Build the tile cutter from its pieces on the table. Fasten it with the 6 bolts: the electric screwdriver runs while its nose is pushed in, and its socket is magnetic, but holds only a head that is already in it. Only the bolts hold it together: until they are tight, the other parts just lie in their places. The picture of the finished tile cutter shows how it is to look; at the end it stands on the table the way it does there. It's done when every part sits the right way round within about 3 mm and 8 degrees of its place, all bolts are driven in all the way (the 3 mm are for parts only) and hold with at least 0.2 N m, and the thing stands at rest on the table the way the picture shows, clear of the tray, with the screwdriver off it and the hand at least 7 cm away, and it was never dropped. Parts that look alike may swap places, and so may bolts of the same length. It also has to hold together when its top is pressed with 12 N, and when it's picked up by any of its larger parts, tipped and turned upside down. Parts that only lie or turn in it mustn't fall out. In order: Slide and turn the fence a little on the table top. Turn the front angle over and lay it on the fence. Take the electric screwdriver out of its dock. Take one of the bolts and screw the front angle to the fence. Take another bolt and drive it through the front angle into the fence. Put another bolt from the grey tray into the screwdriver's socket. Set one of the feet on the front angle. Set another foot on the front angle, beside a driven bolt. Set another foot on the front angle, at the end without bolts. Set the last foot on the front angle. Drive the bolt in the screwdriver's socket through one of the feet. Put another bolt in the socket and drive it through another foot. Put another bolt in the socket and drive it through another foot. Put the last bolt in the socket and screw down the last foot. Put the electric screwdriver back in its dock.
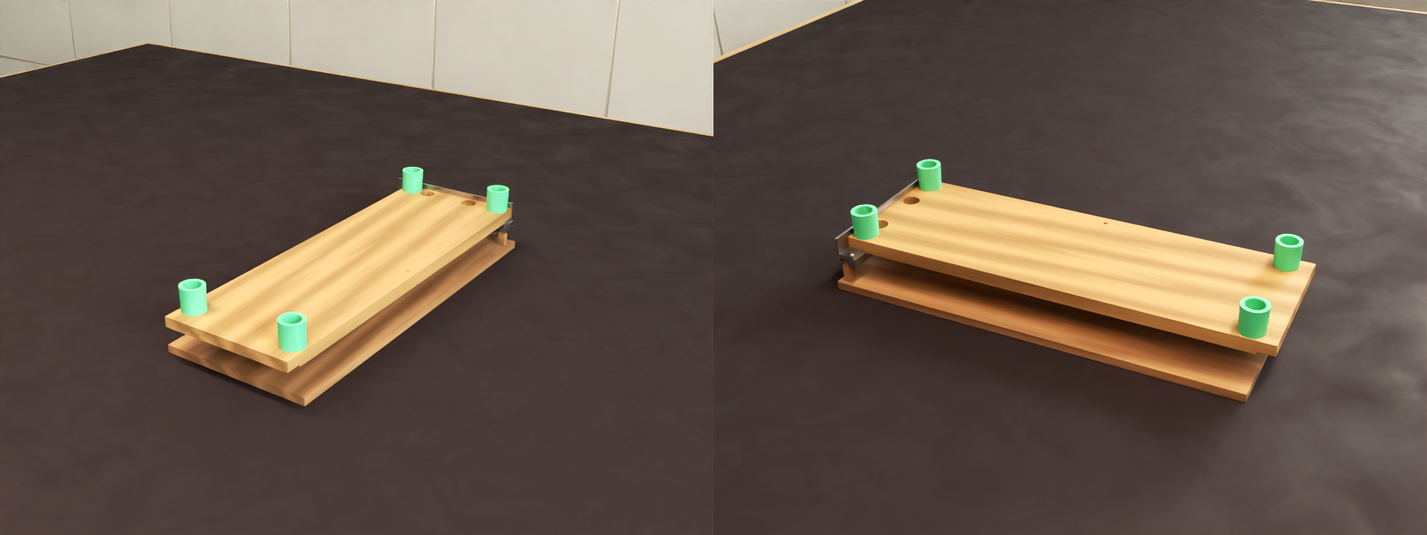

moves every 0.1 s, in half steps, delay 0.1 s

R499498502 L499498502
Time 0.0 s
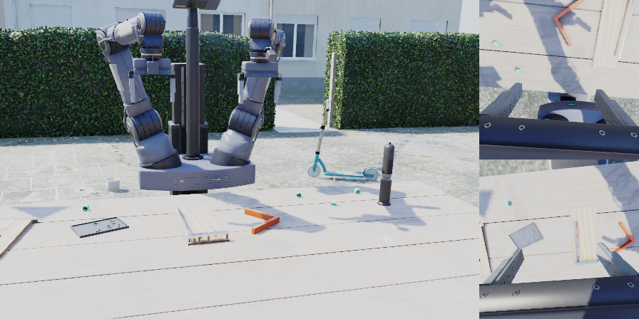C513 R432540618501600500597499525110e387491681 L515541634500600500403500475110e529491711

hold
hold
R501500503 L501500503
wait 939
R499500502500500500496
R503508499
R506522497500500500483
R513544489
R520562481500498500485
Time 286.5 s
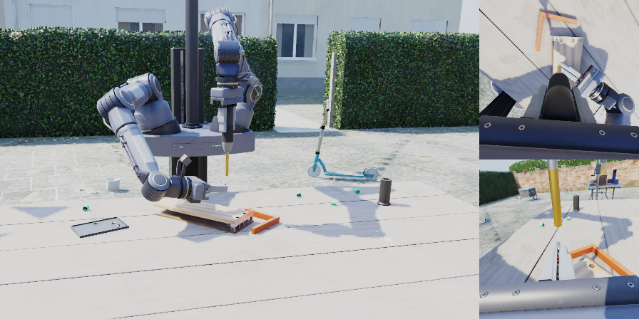C513 R490606606586515549549500413002e402544622 L490560605500600500446500416036e481476680

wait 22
L501502503
L500512504
L497520505
L495524504
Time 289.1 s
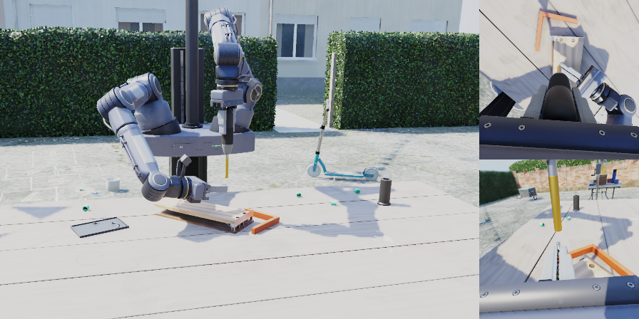C513 R490606606586515549549500413002e403544622 L490563606500600500446500416036e480476679

L496520503
R501496503 L499510502
L501502503
L499500502
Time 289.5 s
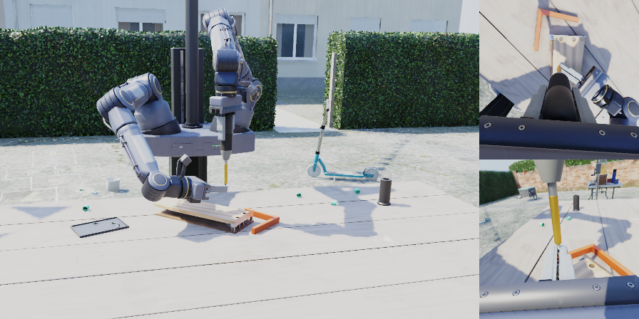C513 R490606606586515549549500413002e402544622 L489566606501600500447500416036e480478678

L499498502500512500500
R501498503 L500498500500528500500
L503498502499536502500
L504498505499538502500
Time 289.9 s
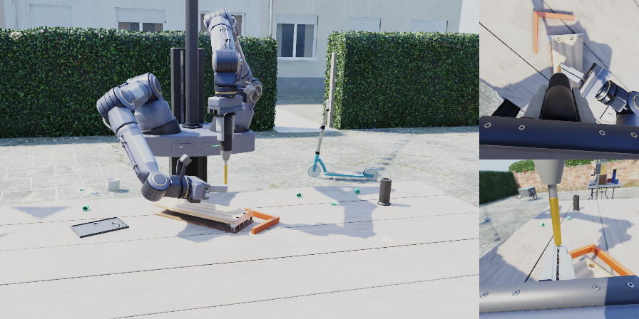C513 R490606605586515549549500413001e402544622 L489567606501600500433501426036e482477678

L503498506498538499500
L499496506498538499500
L498496503500538500500
L499496502500538500500
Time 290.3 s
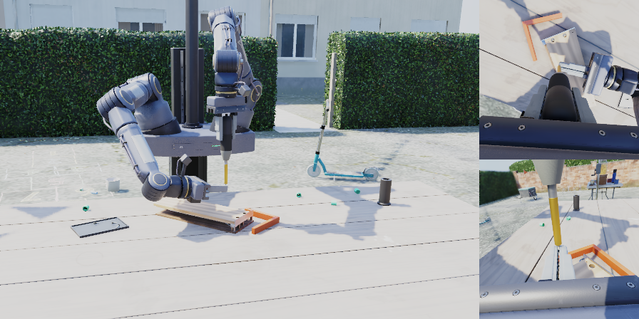C513 R490606606586515549549500413002e402544622 L489567606501600499414500448036e485476678

L502496501500538500500
L504496500500538500500
L505496503500538500500
L504496505500536500500
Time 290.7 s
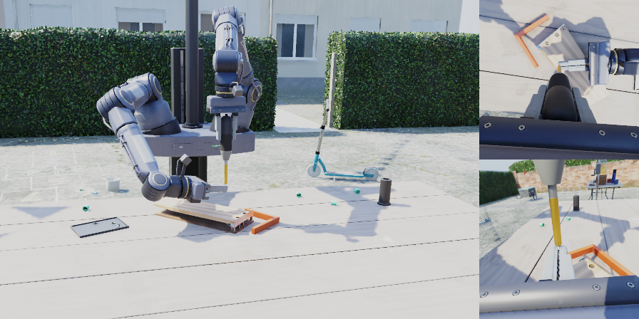C513 R490606606586515549549500413001e402544622 L490567606500600499403500476036e488475678

L503496504500538500500
L500496504501538498500e505502496
L499498502501538498500
L499498502500538500500
